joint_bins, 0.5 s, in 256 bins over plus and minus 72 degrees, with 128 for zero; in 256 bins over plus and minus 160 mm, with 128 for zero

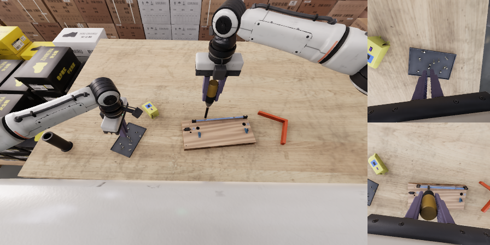R joints 85 24 -87 86 85 -91 61, 501 -93 181, 0 0 -100, 0 -100 0, 34. L joints 48 46 -68 106 55 -95 141, 418 261 43, 2 16 -99, -100 6 -1, 10. Torso joints 400. Base. Camera 138 1 594, 52 1 -86, 1 -100 0

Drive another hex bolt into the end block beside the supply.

128 128 128 128 128 128 128 48 127 127 126 125 124 128 127 20 128 128 128 128
